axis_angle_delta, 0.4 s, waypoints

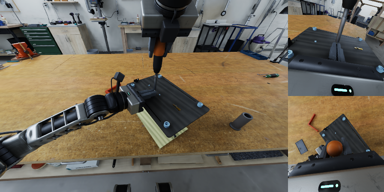R 438 -57 348, 50 4 -87, 7 -100 -1, 34. L 423 -48 195, 48 -86 -16, -87 -49 0, 2. Base. Head -2 42. Camera 124 -3 449, 74 -3 -67, -3 -100 0

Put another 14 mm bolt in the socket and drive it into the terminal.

right position: 0.0 0.2 -0.6; rotation: -0.62 0.74 -0.27 0.5; gripper: 2.5
left position: 0.0 0.1 0.2; rotation: -0.84 -0.52 -0.14 0.1; gripper: 0.0
base: -0.1 0.0 0.0
head: -0.1 0.0
